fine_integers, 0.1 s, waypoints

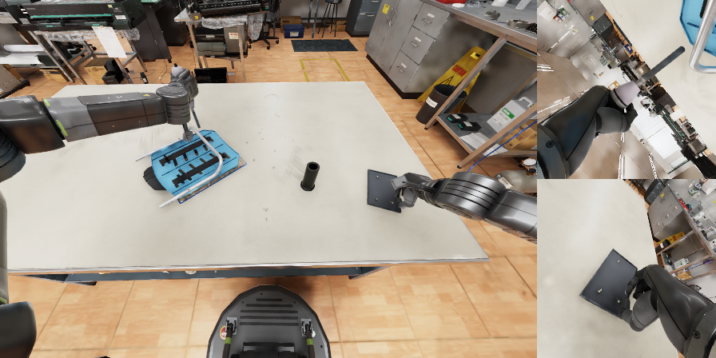R 434 -388 782, 1 -2 -100, 95 -31 1, 0, tips 18 36 106, 18 58 108, 6 44 74, -10 40 66, -21 39 60. L 745 322 971, 61 79 -10, -78 62 13, 0, tips 36 -63 103, 20 -36 70, 6 -34 70, -9 -31 65, -21 -29 64. Base. Camera 151 0 1261, 60 1 -80, 1 -100 0
43368,-38824,78237,25270,18284,-126,16,1763,3577,10600,1845,5834,10810,580,4353,7448,-986,4043,6582,-2115,3921,5953,74511,32194,97131,-6597,16040,7846,0,3563,-6336,10257,1961,-3572,7025,556,-3420,6986,-880,-3061,6538,-2110,-2941,6355,0,0,0

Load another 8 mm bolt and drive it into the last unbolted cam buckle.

43325,-40542,77769,25044,18123,-441,79,1769,3585,10600,1837,5829,10803,567,4361,7468,-987,4054,6521,-2098,3922,5957,74605,32208,99903,-6611,16180,7720,0,3416,-6492,10160,2072,-4583,5439,544,-4599,5891,-1083,-4266,5243,-2241,-4120,4756,36,-70,2
